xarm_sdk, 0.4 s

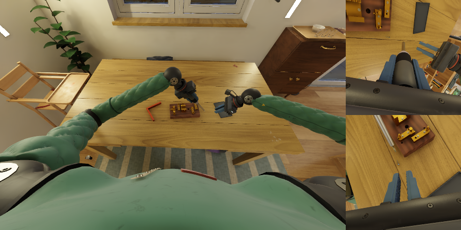R 583 -272 136, 13 56 -82, 97 -24 -1, 13. L 589 -105 232, 1 -61 -79, 0 -79 61, 30. Camera 131 -1 766, 54 3 -84, 4 -100 0
right.set_servo_cartesian([583.5, -272.4, 135.6, -179.6, -35.2, 76.1])
right.set_gripper_position(103)
left.set_servo_cartesian([588.7, -104.9, 232.4, 142.6, -0.5, 0.6])
left.set_gripper_position(230)

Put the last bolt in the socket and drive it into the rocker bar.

right.set_servo_cartesian([586.7, -259.8, 128.2, -179.6, -28.8, 44.8])
left.set_servo_cartesian([615.7, -35.9, 234.2, 164.4, 0.0, 0.0])
left.set_gripper_position(161)
